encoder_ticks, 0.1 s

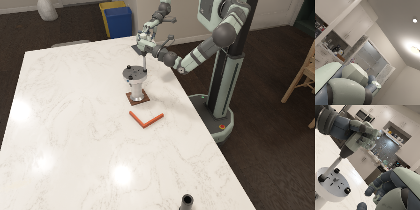R joints 142 -6 32 122 1 41 -6, 483 69 1042, 31 34 -89, 80 41 44, 6, tips 15 26 90, 15 53 92, 5 36 62, -8 34 55. L joints 103 51 30 99 -66 -5 0, 545 151 1126, 5 -98 19, -97 -9 -20, 0, tips 31 -52 87, 16 -31 66, 5 -27 62, -7 -24 59. Torso joints 761. Base. Camera 745 1123 1613, -20 -68 -70, -96 29 -1
3663,1983,2414,3441,2063,2518,1979,6,15,26,90,15,53,92,5,36,62,-8,34,55,3222,2628,2385,3173,1293,1995,2042,0,31,-52,87,16,-31,66,5,-27,62,-7,-24,59,761,0,0,2048

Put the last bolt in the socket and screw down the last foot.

3663,1982,2415,3441,2065,2519,1981,6,14,26,91,15,53,92,5,36,62,-8,34,55,3225,2631,2386,3174,1295,1995,2049,0,29,-63,81,16,-37,43,5,-38,44,-8,-35,42,761,0,0,2048
